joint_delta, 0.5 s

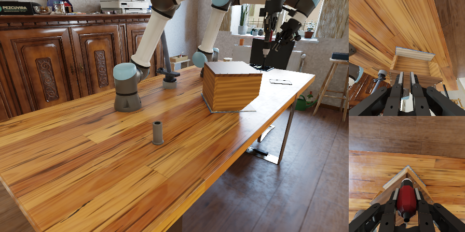R joints 25 27 51 79 90 21, 617 -8 381, 0 1 -100, 7 -100 -1, 30. L joints -6 17 76 68 71 46, 589 260 304, -36 -37 -86, 81 -58 -9, 13. Camera 989 -1130 489, -58 69 -43, 77 64 1

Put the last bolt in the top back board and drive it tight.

R499500501501500500490 L407422548537592499500
